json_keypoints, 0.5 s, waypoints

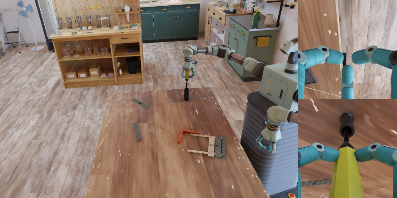R 420 -630 216, 4 3 -100, 26 97 3, 24, tips 0 -21 132, 17 9 132, -17 10 132. L 366 289 175, 0 0 -100, -97 -23 0, 15, tips 0 16 133, 13 -7 133, -14 -8 133. Base. Camera 1212 1061 1112, -22 -83 -51, -96 29 -6
{"right": {"points": [415.5, -633.1, 336.1, 414.8, -651.4, 215.5, 426.2, -608.7, 217.0], "thumb": [0.0, -21.2, 132.1], "index": [17.4, 9.2, 132.3], "middle": [-16.7, 10.1, 132.0]}, "left": {"points": [365.5, 288.1, 295.3, 348.6, 284.6, 175.3, 382.5, 292.6, 175.4], "thumb": [0.0, 15.6, 132.8], "index": [13.1, -7.4, 132.8], "middle": [-13.6, -7.7, 132.6]}, "base": [0.0, 0.0, 0.000]}

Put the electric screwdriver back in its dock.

{"right": {"points": [415.8, -633.6, 285.2, 417.2, -644.8, 164.8, 424.8, -616.3, 165.9], "thumb": [0.0, -11.3, 126.0], "index": [5.3, 0.3, 122.3], "middle": [-4.7, 1.1, 122.0]}, "left": {"points": [365.4, 289.1, 295.2, 348.4, 285.3, 175.2, 382.3, 293.3, 175.2]}}
